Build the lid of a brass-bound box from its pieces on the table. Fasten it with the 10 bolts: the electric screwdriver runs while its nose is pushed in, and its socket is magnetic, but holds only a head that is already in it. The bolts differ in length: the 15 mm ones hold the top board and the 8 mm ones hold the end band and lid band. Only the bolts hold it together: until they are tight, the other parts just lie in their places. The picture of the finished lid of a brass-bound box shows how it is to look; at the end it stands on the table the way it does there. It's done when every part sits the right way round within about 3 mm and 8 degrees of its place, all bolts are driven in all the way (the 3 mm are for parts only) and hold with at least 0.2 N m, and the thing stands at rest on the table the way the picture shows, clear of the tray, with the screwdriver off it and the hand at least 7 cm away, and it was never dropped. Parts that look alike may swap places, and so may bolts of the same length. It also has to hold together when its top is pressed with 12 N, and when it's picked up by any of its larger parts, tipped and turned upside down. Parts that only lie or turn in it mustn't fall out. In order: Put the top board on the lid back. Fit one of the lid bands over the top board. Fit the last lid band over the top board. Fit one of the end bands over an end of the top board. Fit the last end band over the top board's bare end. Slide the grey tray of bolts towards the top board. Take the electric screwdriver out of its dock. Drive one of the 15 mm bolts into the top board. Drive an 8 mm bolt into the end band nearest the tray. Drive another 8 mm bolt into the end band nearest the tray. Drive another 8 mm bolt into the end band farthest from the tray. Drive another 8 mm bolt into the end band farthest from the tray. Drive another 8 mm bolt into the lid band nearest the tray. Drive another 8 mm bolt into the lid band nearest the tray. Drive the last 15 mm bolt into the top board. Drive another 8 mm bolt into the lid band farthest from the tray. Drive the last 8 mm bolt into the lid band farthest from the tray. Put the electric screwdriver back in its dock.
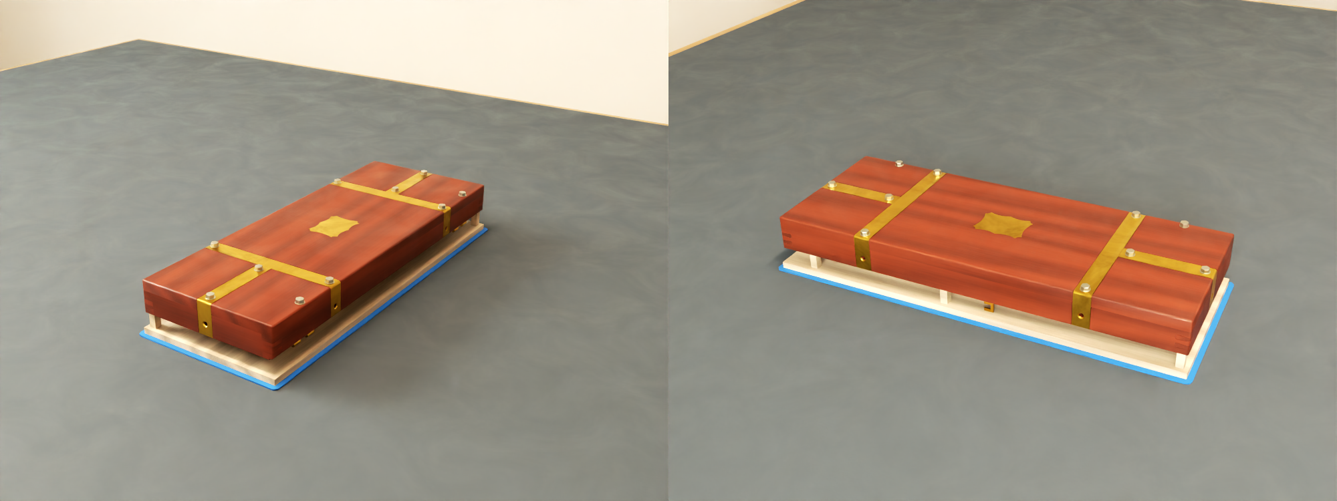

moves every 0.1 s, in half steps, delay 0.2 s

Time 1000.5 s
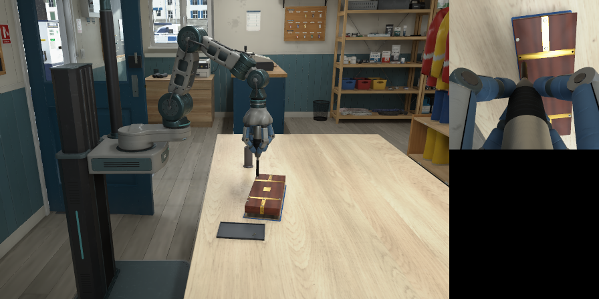C516 R530602605500600495544496410023t500474655i528500656m500516656r485500656e470502627

Rt499526486i459493472m495469478r536491471
R500498500t499526486i459493472m495469478r536491471
Rt499525486i459493472m495469478r536491472
Rt499525486i459493472m495469478r536491472
Rt499526486i459493472m495469478r536491472
Rt499526486i459493472m495469478r536491471
Rt499526486i459493472m495469478r536491471
Rt499525486i459493472m495469478r536491472
Rt499525486i459493472m495469478r536491472
Rt499526486i459493472m495469478r536491472
Rt499526486i459493472m495469478r536491471
Rt499526486i459493472m495469478r536491471
Rt499525486i459493472m495469478r536491472
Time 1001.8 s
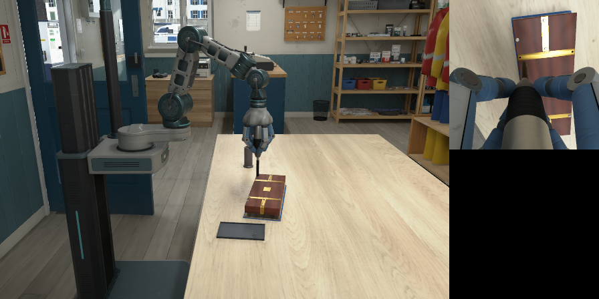C516 R530602605500600495544496410023t500474655i528500656m500516656r485500656e470502627

Rt499525486i459493472m495469478r536491472
Rt499526486i459493472m495469478r536491472
Rt499526486i459493472m495469478r536491471
Rt499526486i459493472m495469478r536491471
Rt499525487i459493472m495469478r536491472
Rt499525486i459493472m495469478r536491472
R497500506t499526486i459493472m495469478r536491472
R494504511t499526486i459493472m495469478r536491471
R492504512t499526486i459493472m495469478r536491471
R494504508t499525487i459493472m495469478r536491472
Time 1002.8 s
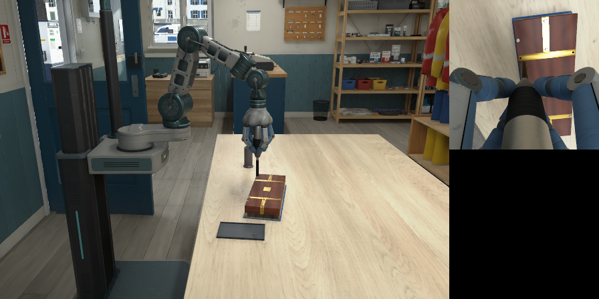C516 R529603606500600495544496411023t500474655i528500656m500516656r485500656e469502628

R496506504t499525487i459493472m495469478r536491472
R499506501t499526486i459493472m495469478r536491472
R500504500t499526486i459493472m495469478r536491472
R500504500t499526486i459493472m495469478r536491471
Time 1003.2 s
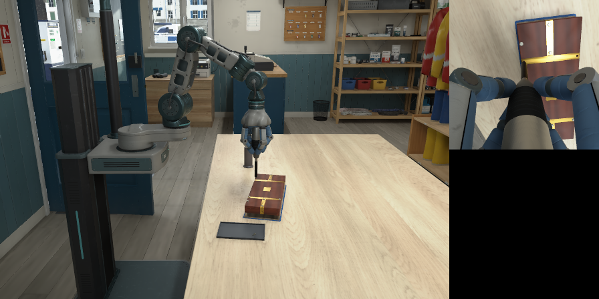C516 R529604607500600495544496410023t500474655i528500656m500516656r485500656e469502628

R500504500t499525486i459493472m495469478r536491471
R499504501t499525487i459493472m495469478r536491472
R499502501t499526486i459493472m495469478r536491472
Rt499526486i459493472m495469478r536491472
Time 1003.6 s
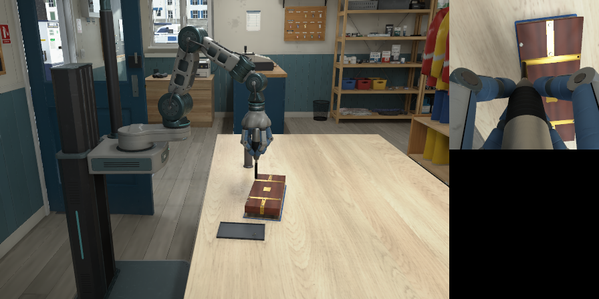C516 R529606607500600495544496410023t500474655i528500656m500516656r485500656e470502628

Rt499526486i459493472m495469478r536491471
Rt499525486i459493472m495469478r536491471
Rt499525487i459493472m495469478r536491472
Rt499526486i459493472m495469478r536491472
Rt499526486i459493472m495469478r536491472
Rt499526486i459493472m495469478r536491471
Rt499525486i459493472m495469478r536491471
R500500500t499525487i459493472m495469478r536491472
R499504501t499526486i459493472m495469478r536491472
Rt499526486i459493472m495469478r536491472
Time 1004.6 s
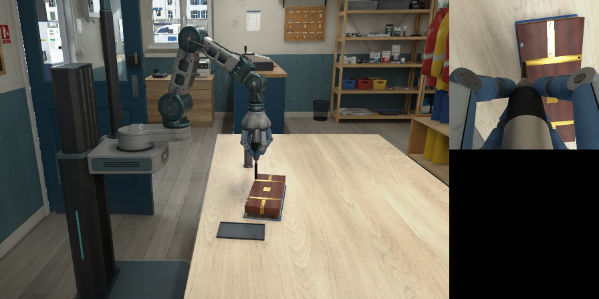C516 R529606607500600495544496410023t500474655i528500656m500516656r485500656e470502628

R497504503t499526486i459493472m495469478r536491472
R497506500500500500500t499526486i459493472m495469478r536491472
Rt499526486i459493472m495469478r536491472
Rt499525487i459493472m495469478r536491472
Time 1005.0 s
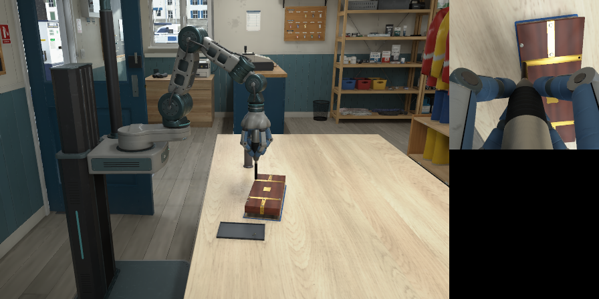C516 R528607608501600495544495410023t500474655i528500656m500516656r485500656e470502628

R500504497t499525487i459493472m495469478r536491472
Rt499526486i459493472m495469478r536491472
Rt499526486i459493472m495469478r536491472
R501506499t499525487i459493472m495469478r536491472
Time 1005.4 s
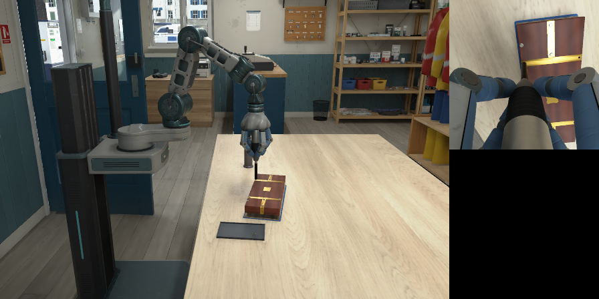C516 R528607607501600495544495411023t500474655i528500656m500516656r485500656e470502628

R501506501t499525487i459493472m495469478r536491472
R501504501t499525487i459493472m495469478r536491472
R500504503t499526486i459493472m495469478r536491472
Rt499526486i459493472m495469478r536491472
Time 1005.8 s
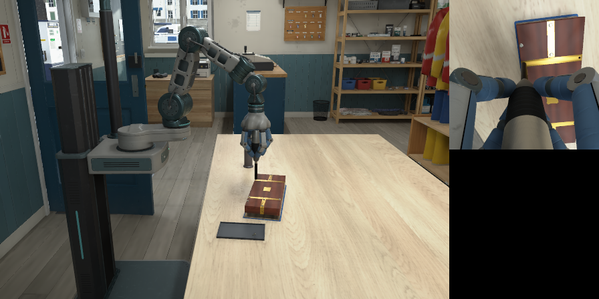C516 R529607607501600495544495410023t500474655i528500656m500516656r485500656e471502628

R497506503t499526486i459493472m495469478r536491472
R496506501t499525487i459493472m495469478r536491472
R496504498t499526486i459493472m495469478r536491472
R497504497t499526486i459493472m495469478r536491472
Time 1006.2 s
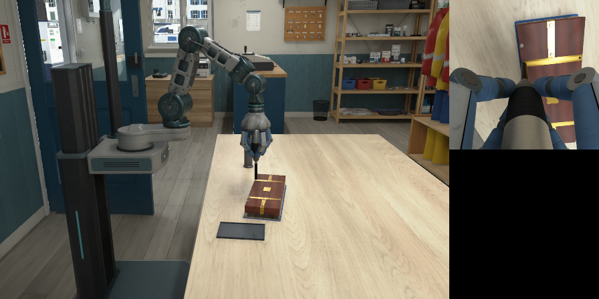C516 R528607608501600495544495410023t500474655i528500656m500516656r485500656e470502628

R499506496t499526486i459493472m495469478r536491472
R500506497t499525487i459493472m495469478r536491472
R503504497t499525487i459493472m495469478r536491472
R503504500t499525487i459493472m495469478r536491472
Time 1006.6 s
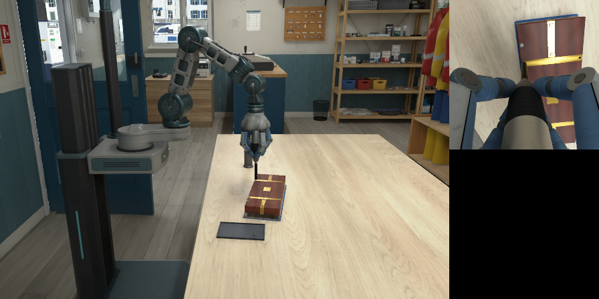C516 R528607607501600495544495411023t500474655i528500656m500516656r485500656e470502628

R503506500t499525487i459493472m495469478r536491472
R501506501t499525487i459493472m495469478r536491472
R499506501t499525487i459493472m495469478r536491472
Rt499526486i459493472m495469478r536491472
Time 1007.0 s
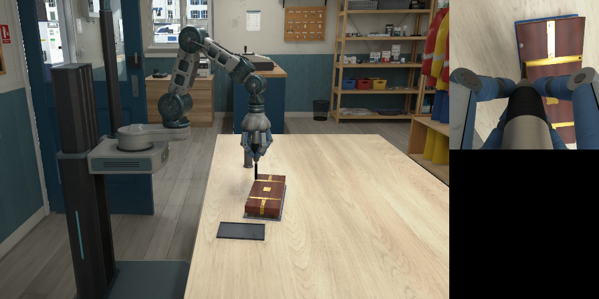C516 R529607607501600495544495410023t500474655i528500656m500516656r485500656e471502628

Rt499526486i459493472m495469478r536491472
Rt499525487i459493472m495469478r536491472
Rt499525487i459493472m495469478r536491472
Rt499526486i459493472m495469478r536491472
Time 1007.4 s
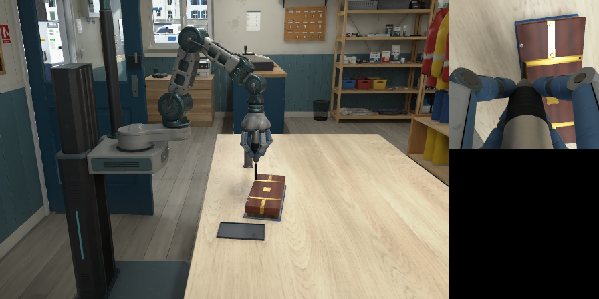C516 R529607607501600495544495410023t500474655i528500656m500516656r485500656e471502628

Rt499526486i459493472m495469478r536491472
Rt499525487i459493472m495469478r536491472
R499506499t499525487i459493472m495469478r536491472
Rt499526486i459493472m495469478r536491472
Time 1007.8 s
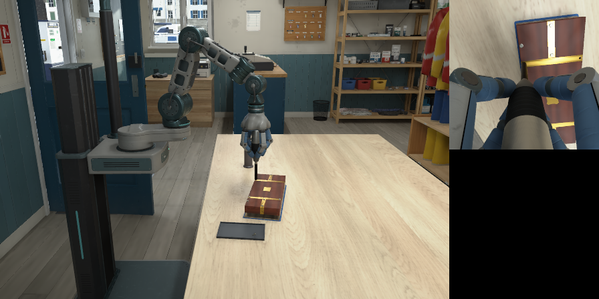C516 R529607607501600495544495410023t500474655i528500656m500516656r485500656e471502628

Rt499526486i459493472m495469478r536491472
R500506500t499525487i459493472m495469478r536491472
Rt499525487i459493472m495468478r536491472
Rt499526486i459493472m495468478r536491472
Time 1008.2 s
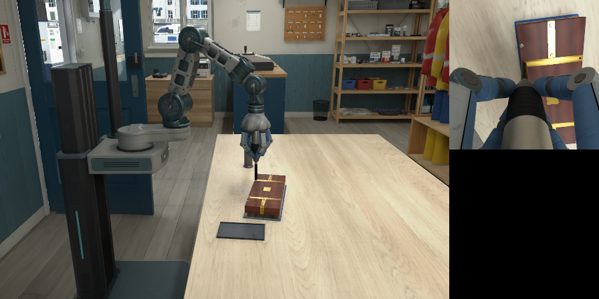C516 R528608607501600495544495410023t500474655i528500656m500516656r485500656e471502628

Rt499526486i459493472m495469478r536491472
Rt499525487i459493472m495469478r536491472
Rt499525487i459493472m495468478r536491472
Rt499525487i459493472m495468478r536491472
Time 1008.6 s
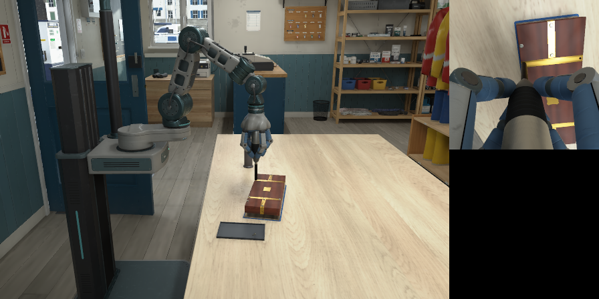C516 R529608607501600495544495411023t500474655i528500656m500516656r485500656e471502628

R497506500t499525487i459493472m496468478r536491473
Rt499526486i459493472m496468478r536491472
Rt499526486i459493472m496468478r536491472
R500506500t499525487i459493472m496468478r536491472
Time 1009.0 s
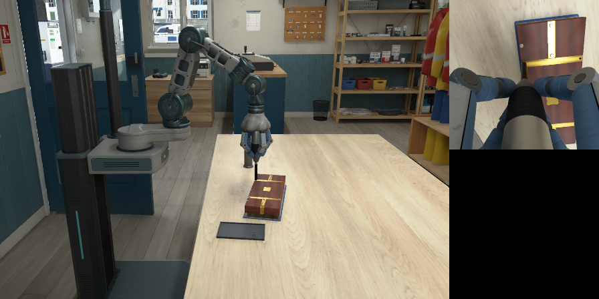C516 R528608607501600495544495411023t500474655i528500656m500516656r485500656e471502628

Rt499525487i459493472m496468478r536491472
Rt499525487i459493472m496468478r536491472
Rt499526487i459493472m496468478r536491472
Ri459493472m496468478r536491472
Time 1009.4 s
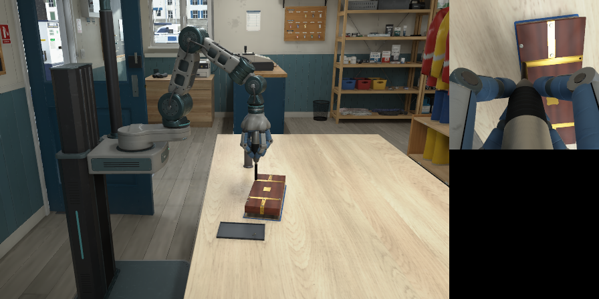C516 R529608607501600495544495411023t500474655i528500656m500516656r485500656e471502628

Ri459493472m496468478r536491472
Rt499526486i459493472m496468478r536491472
R499500499t499525486i459493472m496468478r536491472
R499494499i459493472m496468478r536491472
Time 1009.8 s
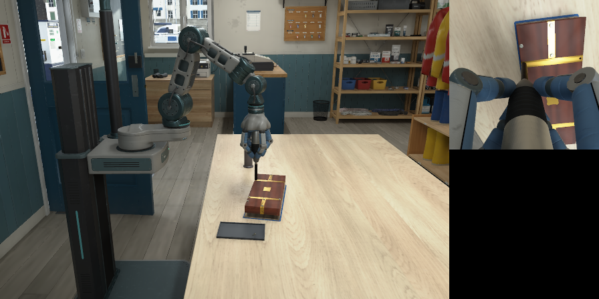C516 R529608607501600495544495410023t500474655i528500656m500516656r485500656e471502628

R499494499t499526486i459493472m496468478r536491472
Rt499526486i459493472m496468478r536491472
R500502500t499526486i459493472m496468478r536491472
R500508500i459493472m496468478r536491472
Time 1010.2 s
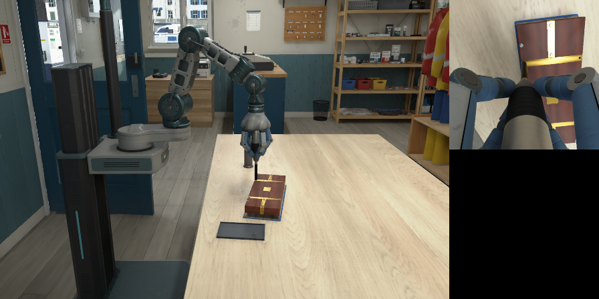C516 R529607607501600495544495411023t500474655i528500656m500516656r485500656e470502628

R500510500t499525487i459493472m496468478r536491472
R499510499t499525487i459493472m496468478r536491472
Rt499525487i459493472m496468478r536491472
R497506500t499525487i459493472m496468478r536491472
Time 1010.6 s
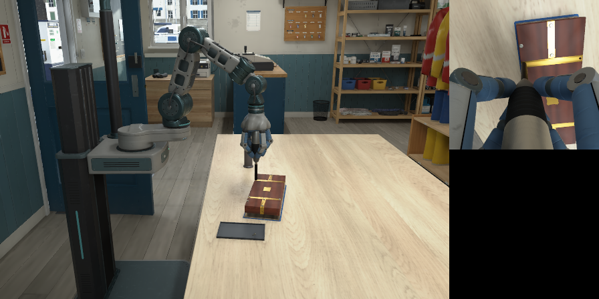C516 R529608607501600495545495411023t500474655i528500656m500516656r485500656e471502628

R499502501t499526486i459493472m496468478r536491472
R499496501t499526486i459493472m496468478r536491472
R499492501t499526486i459493472m496468477r536491472
R499490501t499525487i459493472m496468478r536491472
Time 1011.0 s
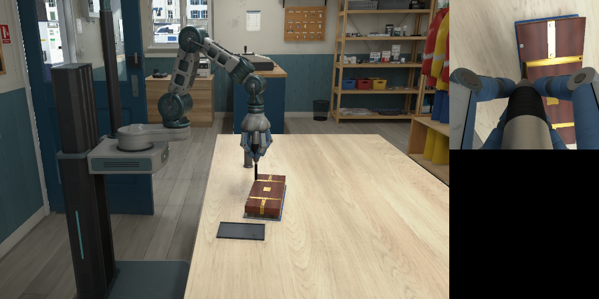C516 R528607607501600495544495411023t500474655i528500656m500516656r485500656e470502628

R499488501t499526486i459493472m496468477r536491472
R497486500t499526486i459493472m496468478r536491472
R499490499t499526486i459493472m496468477r536491472
R501496499t499525487i459493472m496468478r536491472
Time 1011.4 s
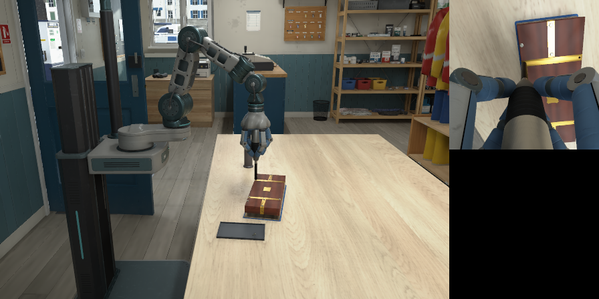C516 R528606608501600495544495410023t500474655i528500656m500516656r485500656e469502628

Rt499525487i459493472m496468478r536491472
Rt499526486i459493472m496468477r536491472
Rt499526486i459493472m496468478r536491472
Rt499526486i459493472m496468477r536491472
Rt499525486i459493472m496468477r536491472
Rt499525487i459493472m496468478r536491472
Rt499526486i459493472m496468477r536491472
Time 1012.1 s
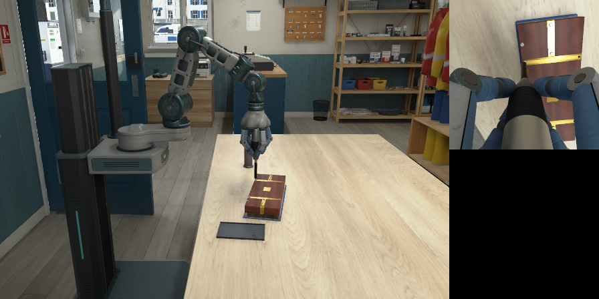C516 R528605607501600495544495410023t500474655i528500656m500516656r485500656e469502628

Rt499526486i459493472m496468478r536491472
Rt499526486i459493472m496468477r536491472
Rt499525486i459493472m496468477r536491472
Rt499525486i459493472m496468477r536491472
Rt499526486i459493472m496468477r536491472
Rt499526486i459493472m496468478r536491472
Rt499526486i459493472m496468477r536491472
R500492500t499525486i459493472m496468477r536491472
R500480500t499525486i459493472m496468477r536491472
R499474490500506500500t499526486i459493472m496468477r536491472
R497478465500520500500t499526486i459493472m496468477r536491472
R494488438500536500500t499526486i459493472m496468477r536491472
R490496416500548500500t499525486i459493472m496468477r536491472
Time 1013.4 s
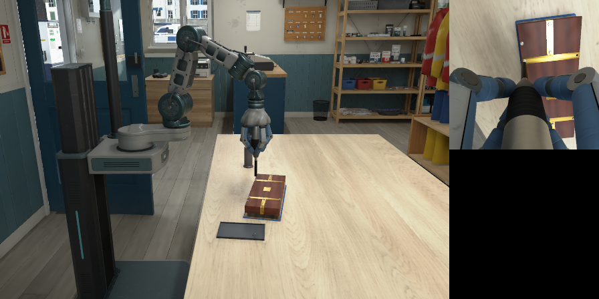C516 R528602606500600495541495409023t500474655i528500656m500516656r485500656e468501628

R488498408500554500500t499525486i459493472m496468477r536491472
R489500406500556500500t499526486i459493472m496468477r536491472
R492500406500556500500t499526486i459493472m496468477r536491472
R493502408500556500500t499526486i459493472m496468477r536491472
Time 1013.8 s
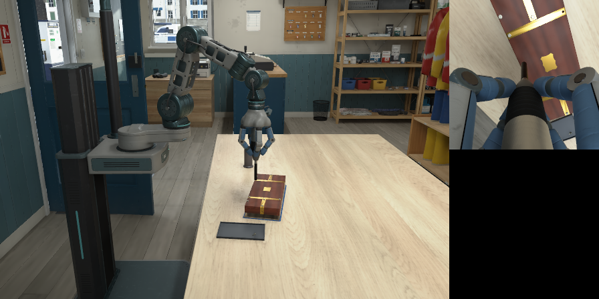C516 R526601588498600495507495400023t500474655i528500656m500516656r485500656e471503619

R491502408499556499500t499526486i459493472m496468477r536491472
R489502406499556499500t499526486i459493472m496468477r536491472
R489502406499556499500t499526486i459493472m496468477r536491472
R492504406500556500500t499526486i459493472m496468477r536491472
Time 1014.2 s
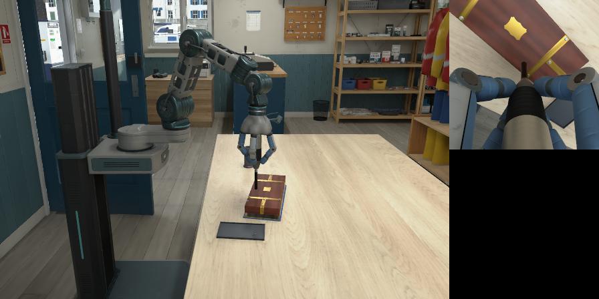C516 R525602568497600496466495406023t500474655i528500656m500516656r485500656e475506608

R492502409500556500500t499526486i459493472m496468477r536491472
R492502409499556499500t499526486i459493472m496468477r536491472
R491502408497556500500t499526486i459493472m496468477r536491472
R491502408499556499500t499526486i459493472m496468477r536491472
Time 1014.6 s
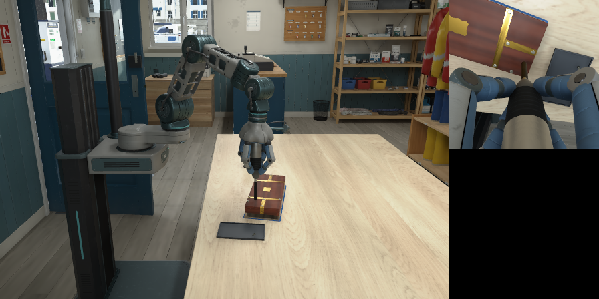C516 R523603548495600499431495428023t500474655i528500656m500516656r485500656e478511594

R493504413499554499500t499526486i459493472m496468477r536491472
R496512425499546499500t499525486i459493472m496468477r536491472
R498522445500532500500t499526486i459493472m496468477r536491472
R500530473500516500500t499526486i459493472m496468477r536491472
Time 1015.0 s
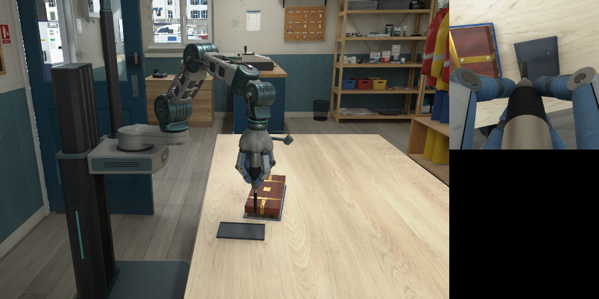C516 R521604529495600500408495462023t500474655i528500656m500516656r485500656e480519581

R499526493t499526486i459493472m496468477r536491472
R500512503i459493472m496468478r536491473
Ri459493472m496468478r536491473
R500498500t499526486i459493472m496468477r536491472
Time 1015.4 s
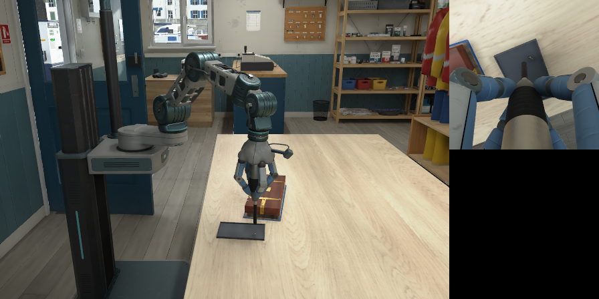C516 R521610524494600501404495472023t500474655i528500656m500516656r485500656e481522577

Rt499526486i459493472m496468477r536491472
Rt499526486i459493472m496468477r536491472
Ri459493472m496468478r536491473
Ri459493472m496468478r536491473
Ri459493472m496468478r536491473
Rt499526486i459493472m496468477r536491472
Rt499526486i459493472m496468477r536491472
Ri459493472m496468478r536491473
Ri459493472m496468478r536491473
Ri459493472m496468478r536491473
Rt499526486i459493471m496468477r536491472
Rt499526486i459493471m496468477r536491472
Ri459493472m496468478r536491473
Ri459493472m496468478r536491473
Ri459493472m496468478r536491473
Rt499526486i459493471m496468477r536491472
Rt499526486i459493471m496468477r536491472
Ri459493472m496468478r536491473
Ri459493472m496468478r536491473
Ri459493472m496468478r536491473
Rt499526486i459493471m496468477r536491472
Rt499526486i459493471m496468477r536491472
Ri459493472m496468478r536491473
R497502497i459493472m496468478r536491473
R496514490i459493472m496468478r536491473
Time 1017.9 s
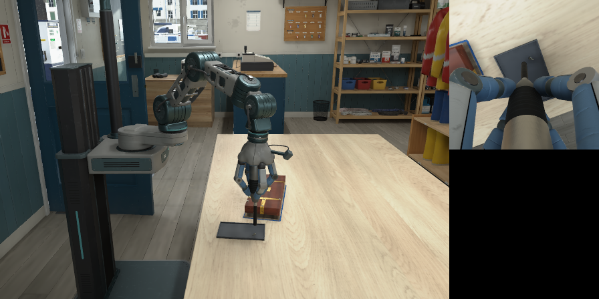C516 R521611524495600501404495472023t500474655i528500656m500516656r485500656e481522577

R495524483t499526486i459493471m496468477r536491472
R496524484t499526486i459493471m496468477r536491472
R497520491i459493472m496468478r536491473
R499512496499498499500i459493472m496468478r536491473
